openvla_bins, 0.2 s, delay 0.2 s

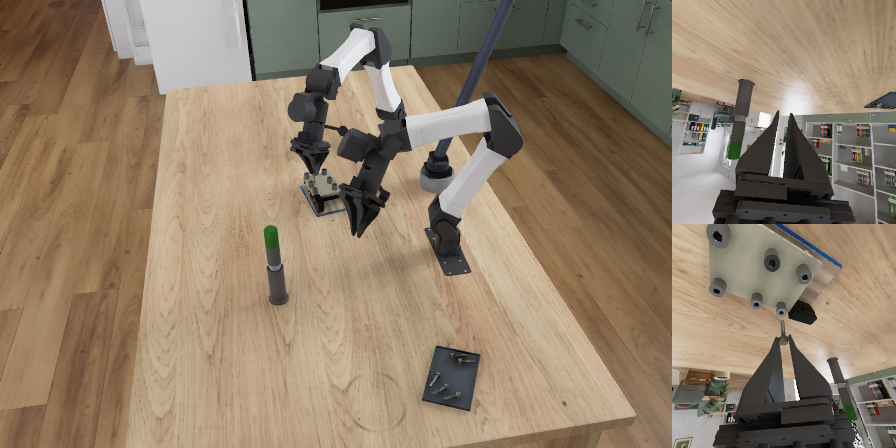R -59 -148 1792, -19 94 29, 84 31 -45, 13. L 51 19 1539, -39 92 -5, 79 30 -53, 13. Camera 1064, -4 -80 -60

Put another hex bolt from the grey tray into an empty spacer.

128 129 129 128 128 128 32 131 138 118 139 106 113 46
